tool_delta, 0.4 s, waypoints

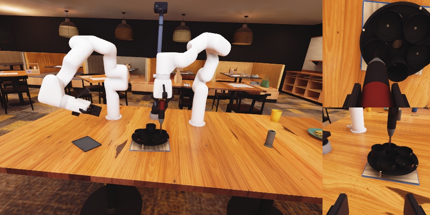R -348 311 866, 92 34 21, 23 0 -97, 68. L 16 266 883, 1 100 4, -99 1 -12, 37. Camera 488, 1 30 95, 100 -4 0

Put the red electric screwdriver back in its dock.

L497491434501500497463
